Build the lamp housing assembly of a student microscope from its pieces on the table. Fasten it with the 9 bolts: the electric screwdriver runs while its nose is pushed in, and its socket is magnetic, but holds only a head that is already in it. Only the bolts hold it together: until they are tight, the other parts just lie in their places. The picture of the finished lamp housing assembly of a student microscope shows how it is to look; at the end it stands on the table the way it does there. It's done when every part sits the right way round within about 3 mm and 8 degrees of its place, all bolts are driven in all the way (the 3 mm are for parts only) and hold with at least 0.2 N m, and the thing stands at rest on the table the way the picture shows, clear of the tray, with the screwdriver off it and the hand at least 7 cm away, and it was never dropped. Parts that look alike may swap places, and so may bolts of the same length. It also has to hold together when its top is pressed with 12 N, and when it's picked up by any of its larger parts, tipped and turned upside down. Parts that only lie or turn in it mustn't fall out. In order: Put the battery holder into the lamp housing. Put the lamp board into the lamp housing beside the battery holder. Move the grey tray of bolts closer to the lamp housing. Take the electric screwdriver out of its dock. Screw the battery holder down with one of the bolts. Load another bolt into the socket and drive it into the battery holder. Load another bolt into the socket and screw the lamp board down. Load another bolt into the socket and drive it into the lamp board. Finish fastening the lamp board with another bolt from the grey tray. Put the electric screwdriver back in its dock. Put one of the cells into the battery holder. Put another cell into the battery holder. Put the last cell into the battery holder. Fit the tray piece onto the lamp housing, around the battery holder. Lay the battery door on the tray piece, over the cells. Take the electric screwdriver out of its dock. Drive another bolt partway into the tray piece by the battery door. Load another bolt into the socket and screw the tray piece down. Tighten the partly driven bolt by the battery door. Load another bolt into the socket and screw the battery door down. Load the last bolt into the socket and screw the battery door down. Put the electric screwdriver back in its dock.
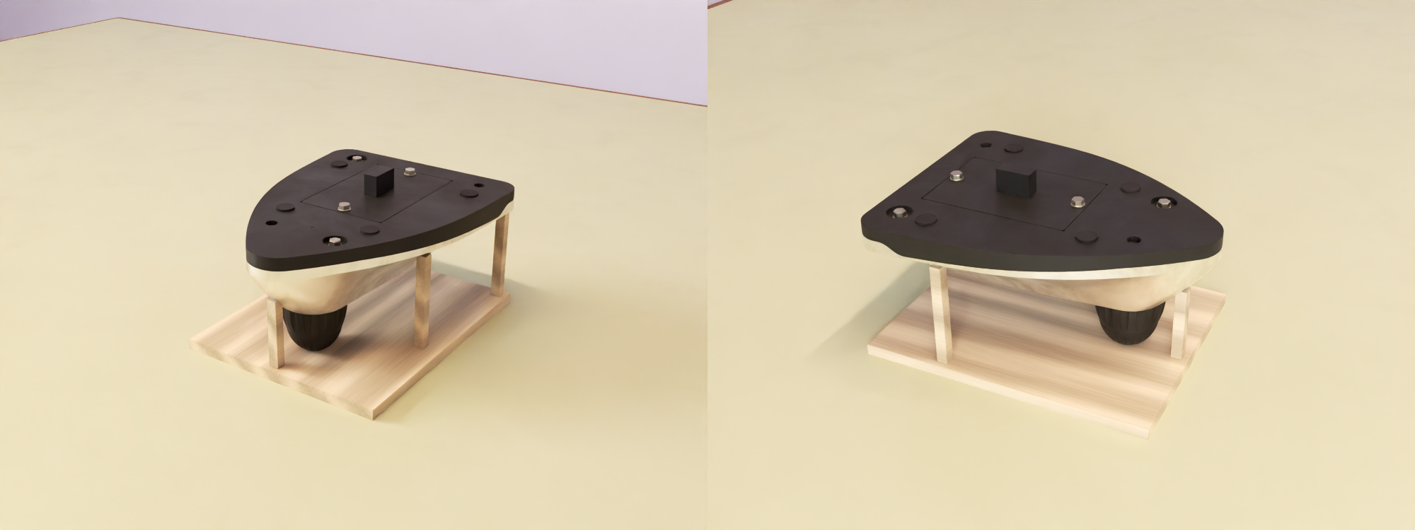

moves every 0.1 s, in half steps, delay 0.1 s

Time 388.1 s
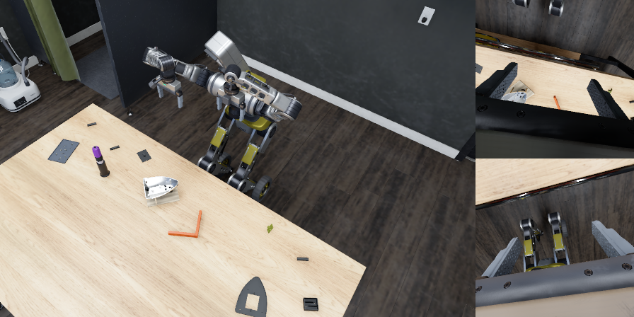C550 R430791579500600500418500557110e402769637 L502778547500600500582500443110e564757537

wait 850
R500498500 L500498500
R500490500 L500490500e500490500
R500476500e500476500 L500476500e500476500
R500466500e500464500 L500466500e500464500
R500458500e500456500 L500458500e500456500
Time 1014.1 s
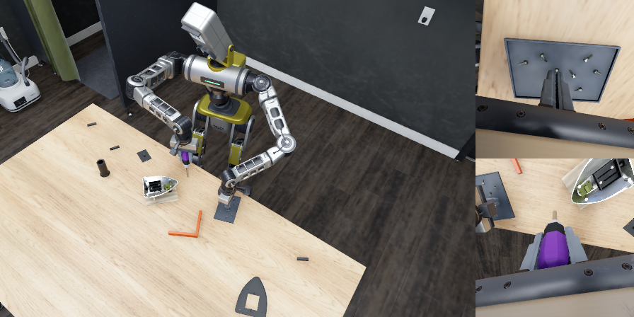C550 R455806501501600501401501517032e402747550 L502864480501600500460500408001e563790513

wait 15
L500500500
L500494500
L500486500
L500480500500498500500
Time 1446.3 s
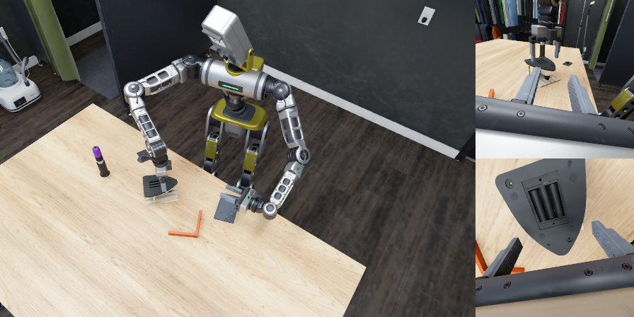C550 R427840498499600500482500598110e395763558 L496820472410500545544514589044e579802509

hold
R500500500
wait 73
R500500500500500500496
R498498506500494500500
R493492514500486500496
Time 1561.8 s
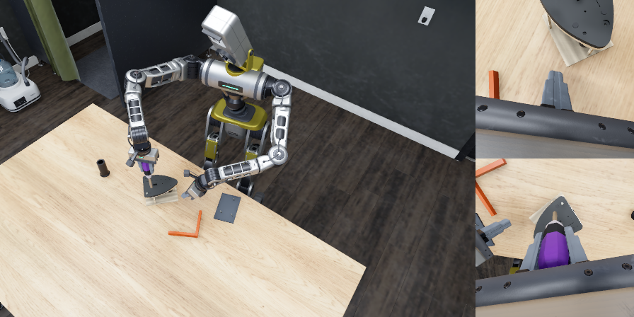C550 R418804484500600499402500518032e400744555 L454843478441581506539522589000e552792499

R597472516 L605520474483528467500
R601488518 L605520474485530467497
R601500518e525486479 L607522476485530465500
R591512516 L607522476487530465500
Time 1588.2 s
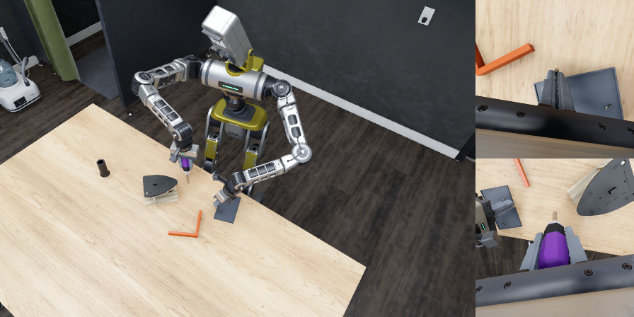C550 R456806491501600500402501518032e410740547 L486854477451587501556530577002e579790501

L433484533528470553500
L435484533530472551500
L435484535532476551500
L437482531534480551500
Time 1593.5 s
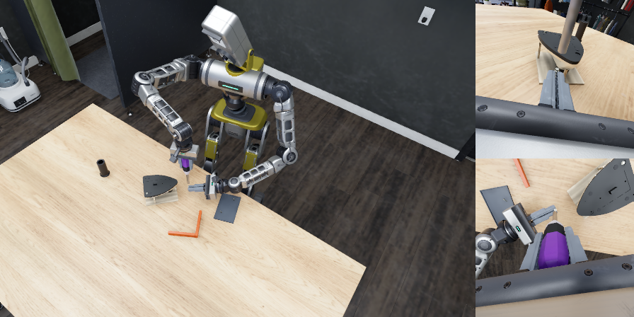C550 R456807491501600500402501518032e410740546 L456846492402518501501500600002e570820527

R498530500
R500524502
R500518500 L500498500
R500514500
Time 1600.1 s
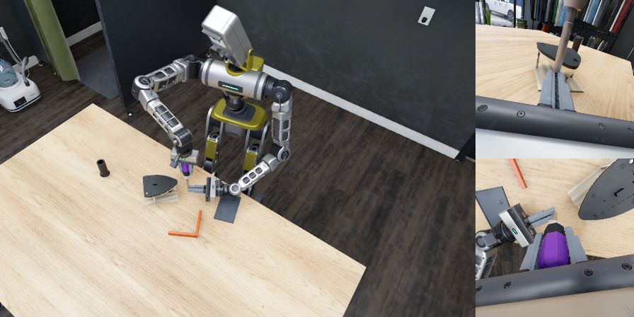C550 R455814491501600500402501518032e409744546 L455846492400500501501500600002e563826536

L500498500500500502507
hold
L502502500
R500498500
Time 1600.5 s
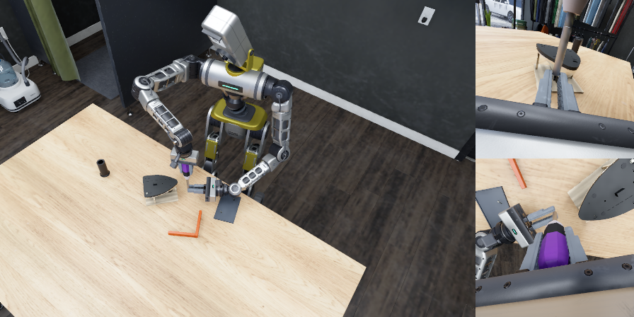C550 R455815491501600500402501518032e409745546 L455846492400499501501500600010e563826536

hold
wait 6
R500496500
R500490500 L502500500
R500484500 L506500500
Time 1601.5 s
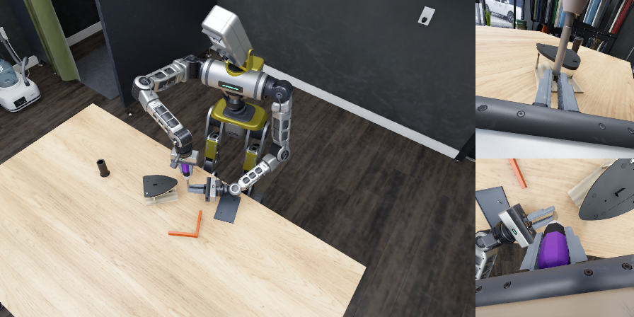C550 R455815491501600500402501518032e409745545 L455846492400500501501500600011e563826536

R500478500 L512502499
R496470502 L516504501500500498500
R490460506 L518500501
R475456517 L518500501
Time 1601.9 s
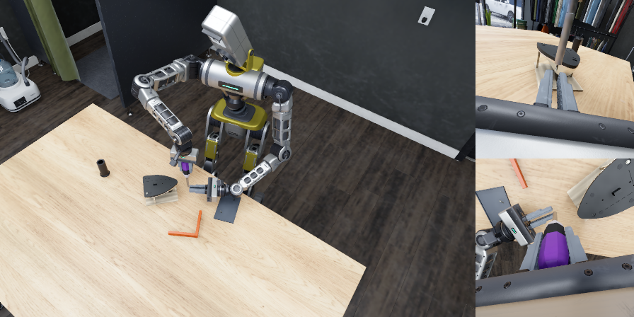C550 R455811492501600500402501518032e409743546 L457846492400500501501500600009e565826536

R457454526e470472537 L514500499
R443464532 L508498500
R433484537 L504498500
R433508537 L498494500500500498500
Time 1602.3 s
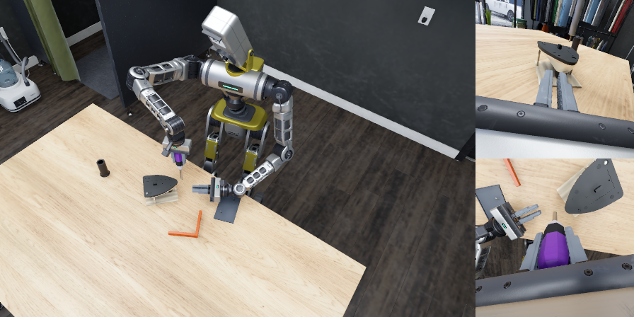C550 R446802497501600499402501518032e402738554 L460846492400500501501500600009e568826537

R441528532 L490484502500500494500
R459536524 L476468505499502488497
R477536513e487510515 L458454508499504478500
R490528506 L446454510499506472500
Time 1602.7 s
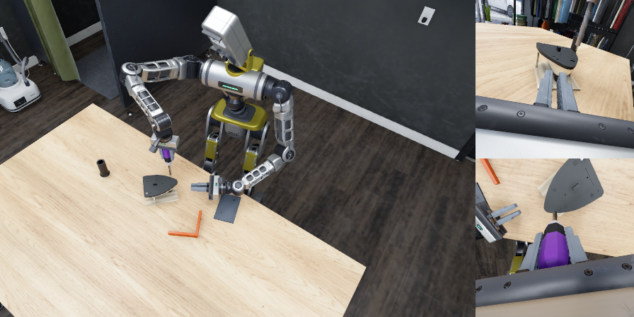C550 R435806503501600499402501518032e394741563 L459844492400504501501500600009e570824533

R496518502 L442468512499506470506e487420390
R498512500 L442478512499504468497
R500508500 L442490512499506466497
R502506500 L441508514498506464500e421400423
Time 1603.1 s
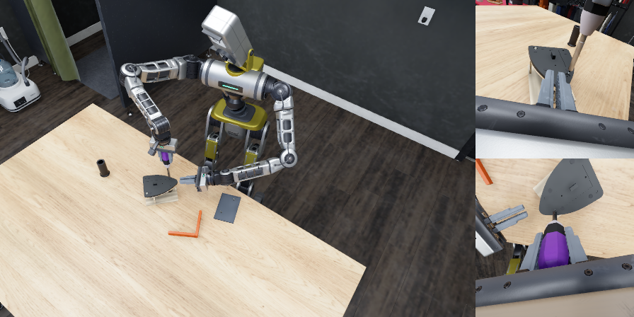C550 R432812504501600500402501518032e393743563 L445834495404527505506501600000e567807510

L450522510499504468500
R500500500 L468530505499502478500
R500498500 L486528503
L496520502500500496500
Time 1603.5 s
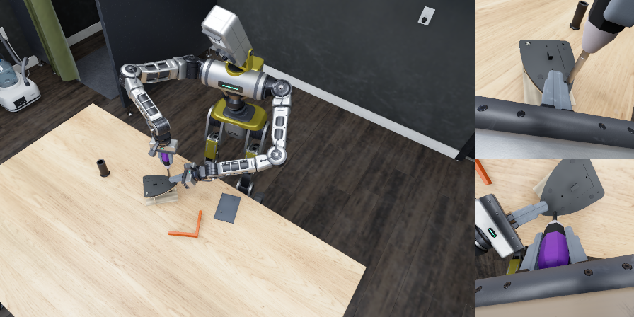C550 R432813504501600500402501518032e393743563 L434838497412547508509501600000e552793500

L500512502
L500508502
hold
hold
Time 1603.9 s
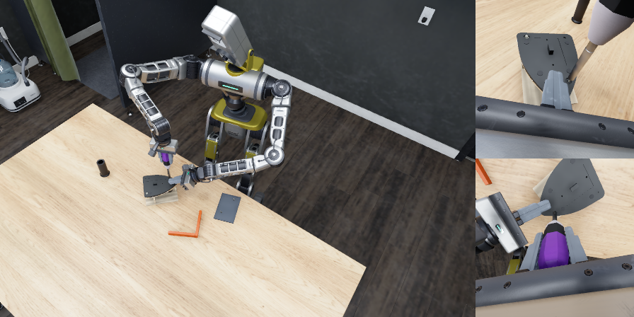C550 R432813504501600500402501518032e393743563 L434841497413549508510501600000e550795501

hold
L502500500
hold
hold
L500500500
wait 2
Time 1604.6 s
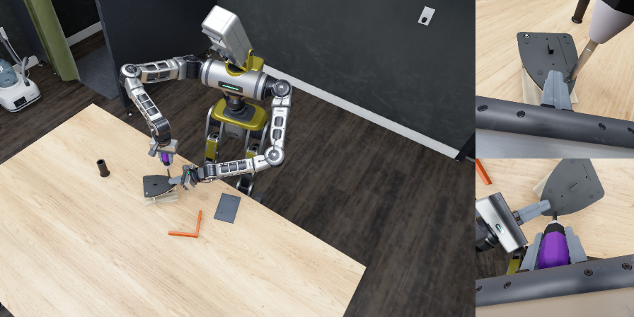C550 R432813504501600500402501518032e393743563 L434842497413549508509501600000e551795501

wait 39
R498498500
hold
R498500500
R500502500
R500502500
R500502500
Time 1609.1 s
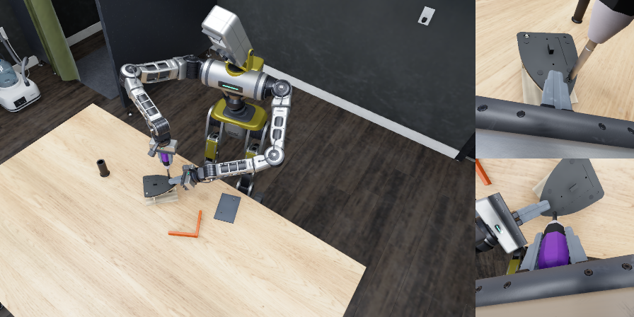C550 R432813504501600500402501518032e393744563 L434842497413549508509501600000e551795501

hold
R500502500
R500504500
hold
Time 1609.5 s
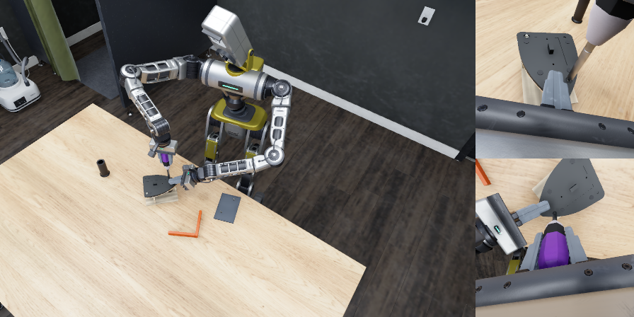C550 R432814504501600500402501518032e393744563 L434842497413549508509501600000e551795501

hold
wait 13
R500500500
hold
R500502500
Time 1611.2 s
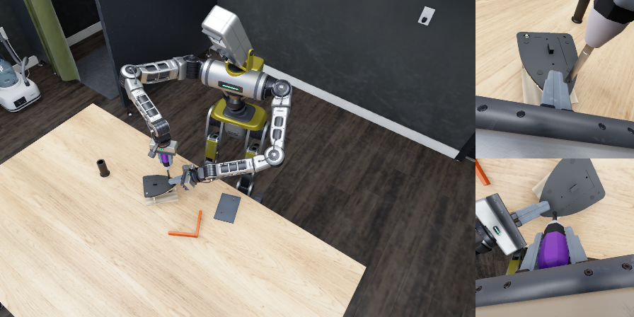C550 R432815504501600500402501518032e393744563 L434842497413549508509501600000e551795501

hold
R500500500
R500500500
R500502500
hold
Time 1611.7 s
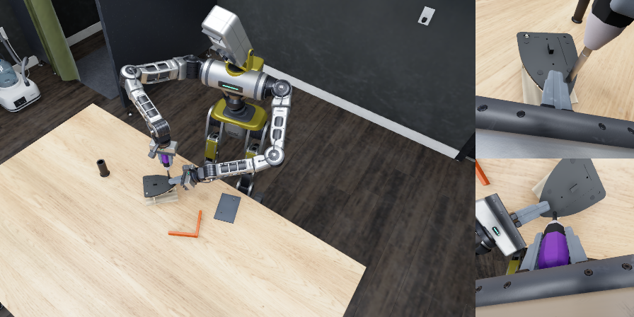C550 R432815504501600500402501518032e393745563 L434842497413549508509501600000e551795501

hold
R500502500
hold
hold
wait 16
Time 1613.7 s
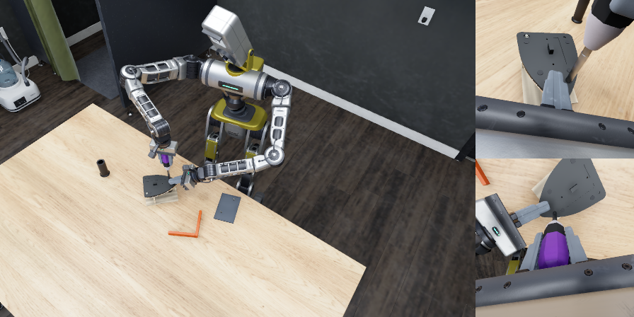C550 R432816504501600500402501518032e393745563 L434842497413549508509501600000e551795501

hold
hold
hold
hold
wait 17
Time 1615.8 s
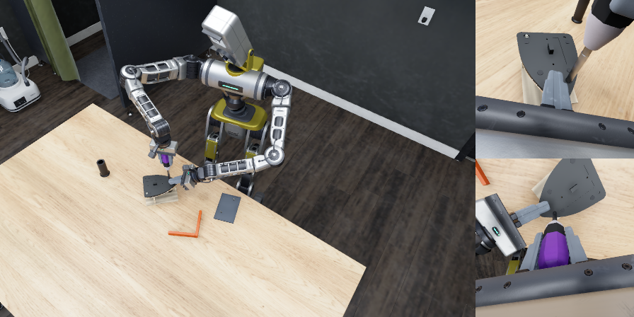C550 R432816504501600500402501518032e393745563 L434841497413549508509501600000e551795501

hold
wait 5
R500504500
R500508500
R500510500
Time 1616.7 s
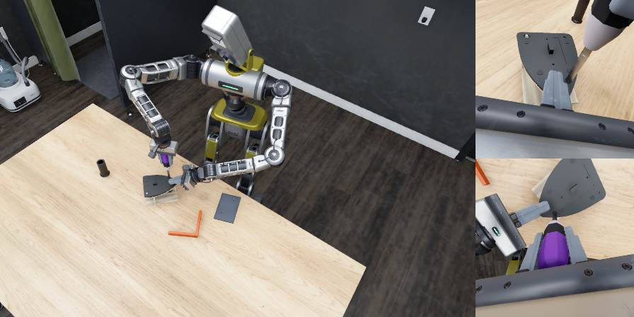C550 R432816504501600500402501518032e393745563 L434841497413549508509501600000e551795501

R500512500
hold
hold
hold
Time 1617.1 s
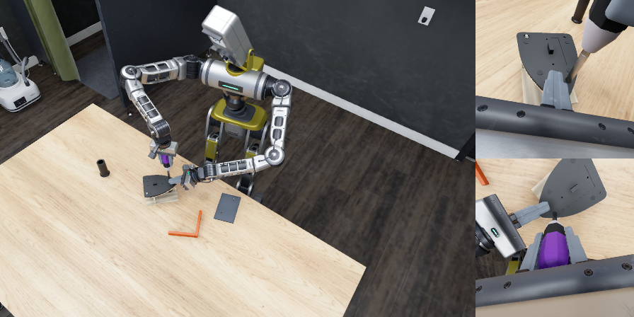C550 R432816504501600500402501518032e393745563 L434841497413549508509501600000e551795501

R500510500
hold
hold
hold
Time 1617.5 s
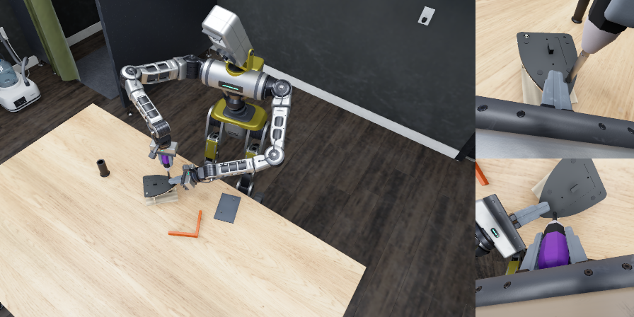C550 R432817504501600500402501518032e393745563 L434841497413549508509501600000e551795501

hold
hold
hold
hold
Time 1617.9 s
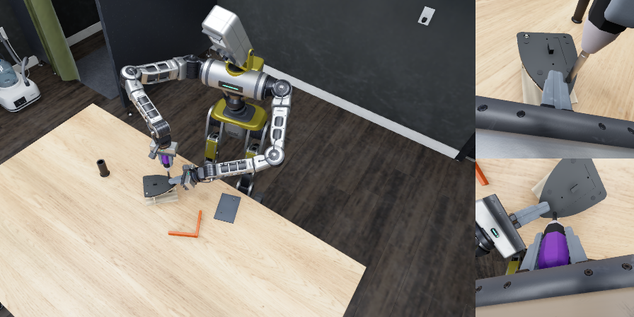C550 R432817504501600500402501518032e393745563 L434841497413549508509501600000e551795501

hold
hold
hold
hold
